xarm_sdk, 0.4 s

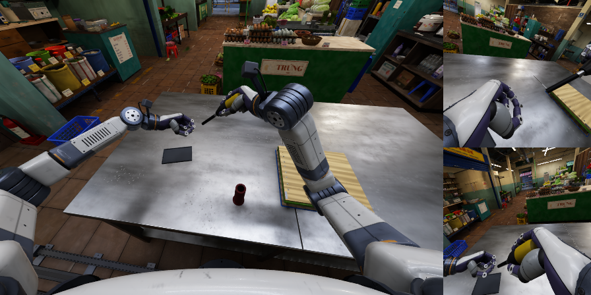R 543 -8 328, 27 71 -65, 96 -24 14, 27, tips 15 24 124, 23 65 125, 5 67 125, -10 43 56, -22 42 51. L 588 120 181, -28 -77 -57, -94 34 0, 0, tips 18 -41 106, 20 -53 107, 6 -45 65, -10 -42 57, -22 -41 52. Base. Head 0 48. Camera 129 0 597, 67 0 -74, 0 -100 0
right.set_servo_cartesian([542.8, -8.4, 327.9, 168.2, -48.4, 85.1])
right.set_gripper_position(239)
right.move_thumb(15.4, 23.9, 124.2)
right.move_index(23.4, 64.9, 125.3)
right.move_middle(5.2, 66.9, 125.2)
right.move_ring(-10.1, 43.5, 55.8)
right.move_little(-21.7, 41.6, 51.0)
left.set_servo_cartesian([588.5, 119.9, 180.5, 179.8, -55.0, -109.8])
left.set_gripper_position(0)
left.move_thumb(17.7, -40.5, 105.7)
left.move_index(19.6, -53.1, 107.3)
left.move_middle(6.3, -44.5, 64.6)
left.move_ring(-10.0, -42.5, 57.2)
left.move_little(-21.5, -41.1, 52.1)
base.move(0.0, 0.0, 0.0)
head.move(0.0, 47.9)

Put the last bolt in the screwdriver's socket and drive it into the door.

right.set_servo_cartesian([546.4, 3.2, 318.7, 168.1, -48.4, 85.2])
right.set_gripper_position(104)
right.move_thumb(18.9, 52.9, 114.2)
right.move_index(22.2, 51.8, 120.5)
right.move_middle(5.5, 53.1, 119.4)
right.move_ring(-10.2, 43.6, 55.6)
right.move_little(-20.9, 40.8, 51.8)
left.set_servo_cartesian([588.2, 120.0, 180.7, 179.8, -55.0, -109.9])
left.move_thumb(17.8, -42.9, 103.9)
left.move_index(19.5, -50.5, 105.6)
left.move_middle(6.3, -44.6, 64.6)
left.move_ring(-9.9, -42.0, 57.3)
left.move_little(-21.2, -41.0, 52.3)
